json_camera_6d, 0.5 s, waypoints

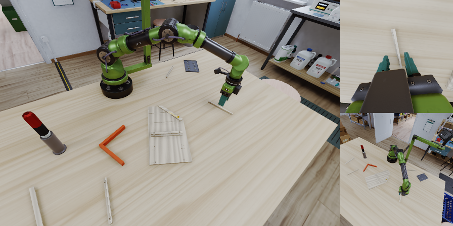R 278 -65 795, -5 63 77, -62 59 -52, 43. Camera 584, 8 -66 -74
{"arm": {"position": [0.278, -0.065, 0.795], "rotation": [0.786, 0.501, -0.363, -0.617, 0.592, -0.519], "gripper": 0.043}}

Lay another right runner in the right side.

{"arm": {"position": [0.281, -0.047, 0.825], "rotation": [0.786, 0.499, -0.365, -0.602, 0.753, -0.267], "gripper": 0.000}}
